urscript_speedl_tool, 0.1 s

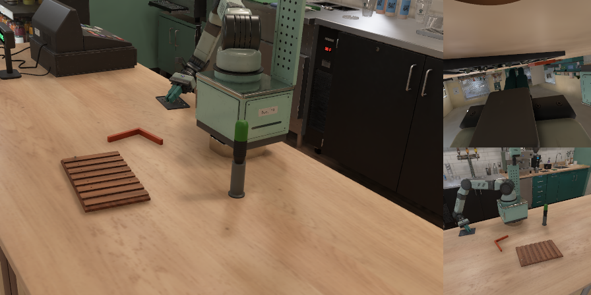R -166 705 2005, -47 47 -75, 85 0 -53, 6. Camera 736, 2 41 91, 100 -6 0

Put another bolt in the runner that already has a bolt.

speedl(in_tool([-0.116, -0.008, 0.080, -0.26, 0.31, -0.16]), a=5)
rq_move(255)
